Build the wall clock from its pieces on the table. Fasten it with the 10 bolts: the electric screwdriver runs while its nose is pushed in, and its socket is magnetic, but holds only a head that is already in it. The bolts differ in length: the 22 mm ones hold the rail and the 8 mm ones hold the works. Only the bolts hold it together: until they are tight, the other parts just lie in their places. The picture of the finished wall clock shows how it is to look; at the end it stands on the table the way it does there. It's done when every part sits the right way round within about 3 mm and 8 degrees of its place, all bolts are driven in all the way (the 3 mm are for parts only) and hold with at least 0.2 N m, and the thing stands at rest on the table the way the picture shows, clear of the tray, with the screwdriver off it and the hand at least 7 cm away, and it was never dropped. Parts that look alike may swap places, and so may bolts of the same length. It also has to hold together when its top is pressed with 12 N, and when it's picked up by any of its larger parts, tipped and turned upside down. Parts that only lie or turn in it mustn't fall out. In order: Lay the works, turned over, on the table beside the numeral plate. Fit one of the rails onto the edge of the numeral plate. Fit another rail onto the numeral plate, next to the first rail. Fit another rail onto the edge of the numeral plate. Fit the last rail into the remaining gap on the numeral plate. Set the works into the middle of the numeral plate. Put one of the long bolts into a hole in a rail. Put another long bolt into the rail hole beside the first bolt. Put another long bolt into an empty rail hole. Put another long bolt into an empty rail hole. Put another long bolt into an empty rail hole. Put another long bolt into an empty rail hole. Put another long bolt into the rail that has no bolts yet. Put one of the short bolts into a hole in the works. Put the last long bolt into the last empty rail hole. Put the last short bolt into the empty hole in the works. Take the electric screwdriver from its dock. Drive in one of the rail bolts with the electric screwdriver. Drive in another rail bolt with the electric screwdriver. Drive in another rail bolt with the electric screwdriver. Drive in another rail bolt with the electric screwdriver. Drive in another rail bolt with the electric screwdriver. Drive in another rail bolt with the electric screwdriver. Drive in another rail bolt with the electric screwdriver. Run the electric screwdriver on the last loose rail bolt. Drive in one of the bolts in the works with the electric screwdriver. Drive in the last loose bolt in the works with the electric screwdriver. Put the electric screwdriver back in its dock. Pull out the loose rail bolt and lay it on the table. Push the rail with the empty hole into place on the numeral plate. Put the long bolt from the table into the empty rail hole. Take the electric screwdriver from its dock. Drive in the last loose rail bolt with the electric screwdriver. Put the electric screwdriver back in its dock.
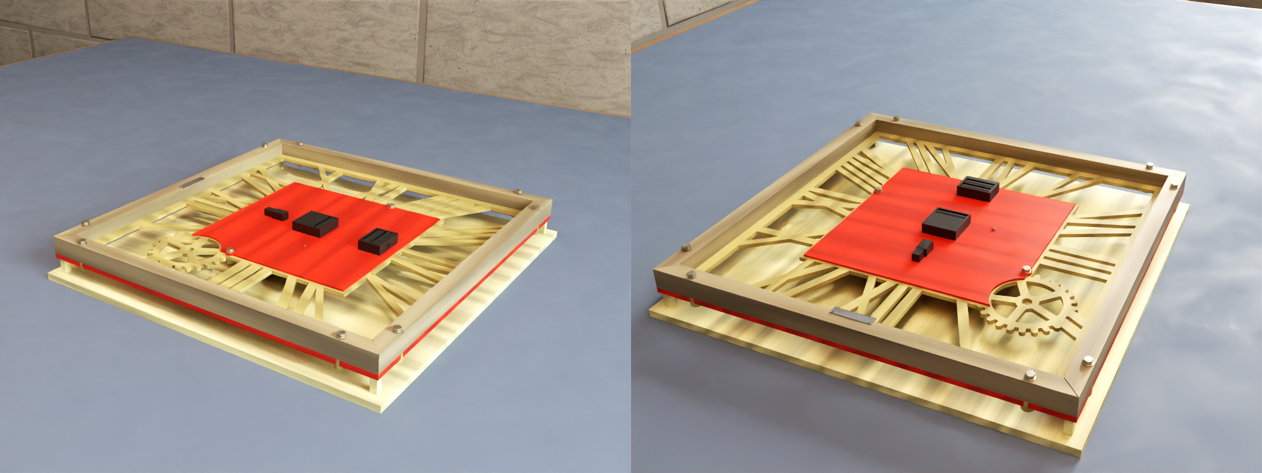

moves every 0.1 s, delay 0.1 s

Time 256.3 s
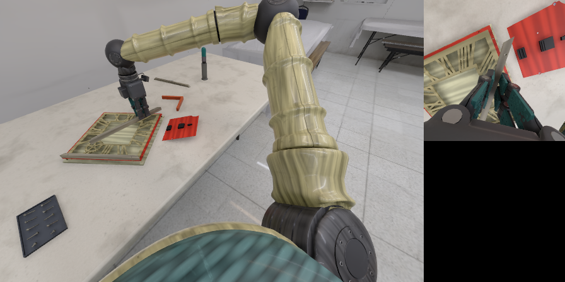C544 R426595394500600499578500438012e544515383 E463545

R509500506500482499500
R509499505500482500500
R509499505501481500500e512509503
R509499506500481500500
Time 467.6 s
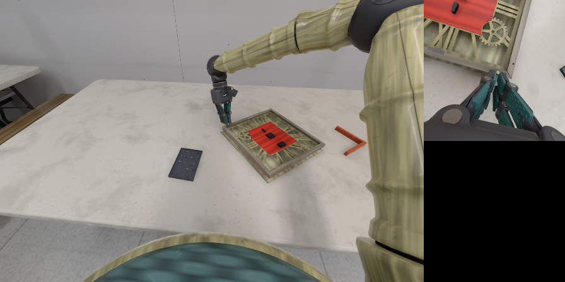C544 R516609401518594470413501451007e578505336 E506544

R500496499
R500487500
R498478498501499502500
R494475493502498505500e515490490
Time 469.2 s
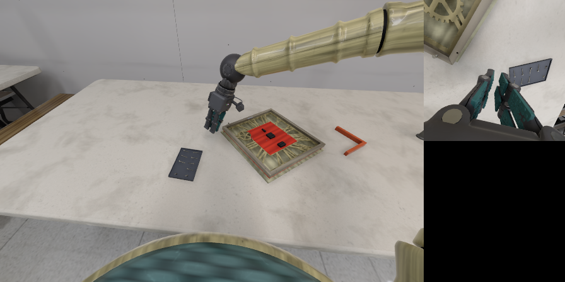C544 R498598373466594496444476420014e618504318 E506544

R484500476510492515500
R485501475511492514500
R485502474511492514500
R485501474512492514500e519512493
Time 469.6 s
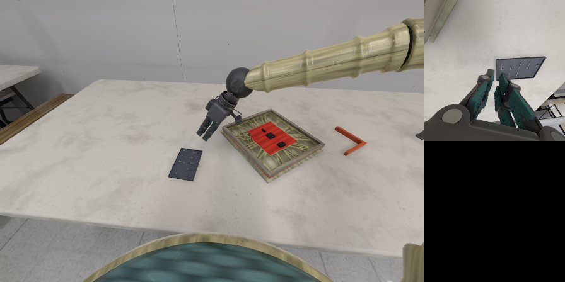C544 R491598362447585505459480411014e626508314 E506544

R485500475512493514500
R485500475513493513500
R486501478512494512500
R489504484508496508500
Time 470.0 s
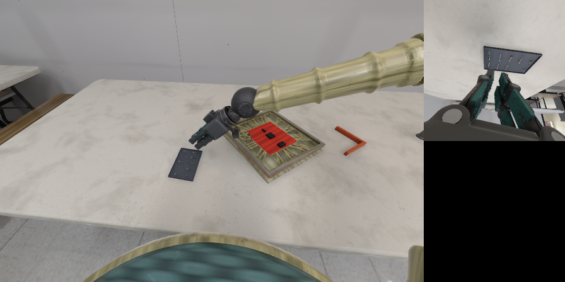C544 R485598352431571514472491405014e629507311 E506544

R493507490505497505500
R494508491504498504500
R493509488503497504500
R494508490504498504500e437439486
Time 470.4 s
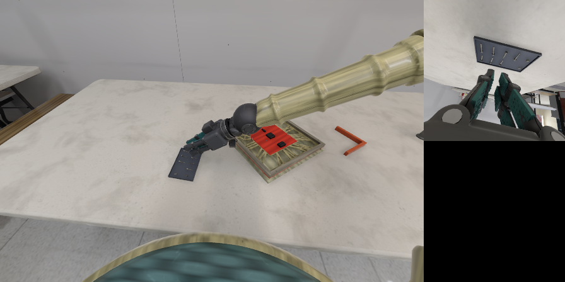C544 R481601347425564516476497403014e618494309 E506544

R498514496e434447489
R499517500502501500500
R500513501
R501505501
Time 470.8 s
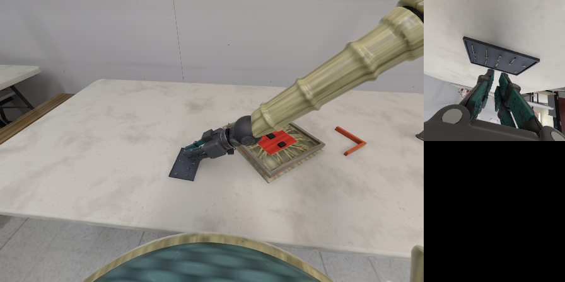C544 R480607345423561518477499403014e597479307 E506544

hold
hold
hold
hold
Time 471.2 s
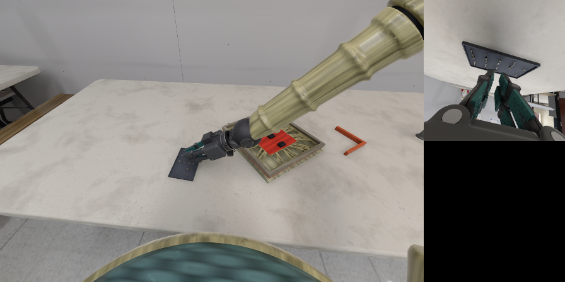C544 R481607345423561518477499403014e597479307 E506544

hold
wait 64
R500503500
R500508501
R499512501
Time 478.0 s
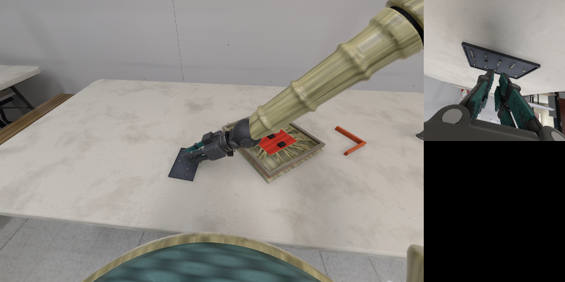C544 R480609345423561518477500403014e595479308 E506544

R499512501
R499510500
R499508500
R499506499
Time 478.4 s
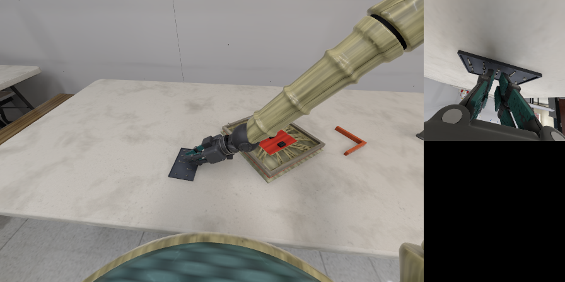C544 R480613345423561518477499403014e590480311 E506544

hold
hold
R500500500
hold
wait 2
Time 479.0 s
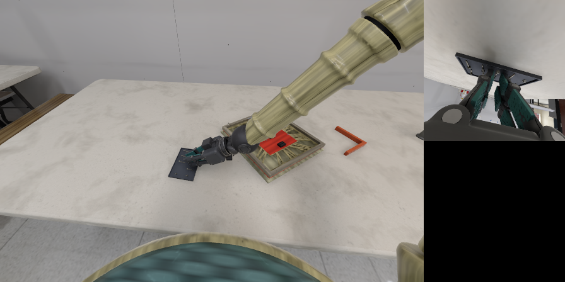C544 R480614345423561518477499403014e589480312 E506544

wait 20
R499499500
R500499499
R501500499
R502500500
hold
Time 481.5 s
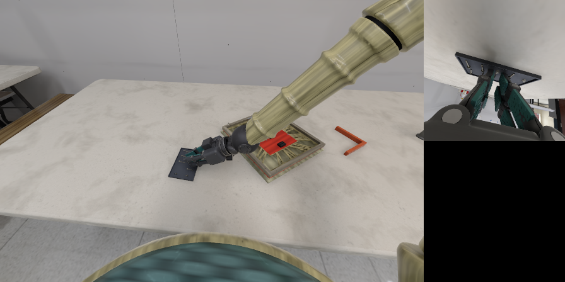C544 R480614345423561518477499403014e590480311 E506544

R500500500
hold
hold
hold
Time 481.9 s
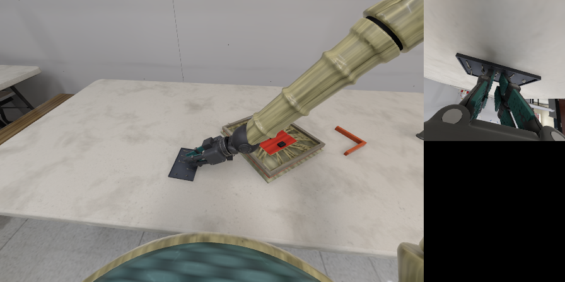C544 R480614345423561518477499403014e590480311 E506544

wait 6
R500500500500500500487
hold
hold
hold
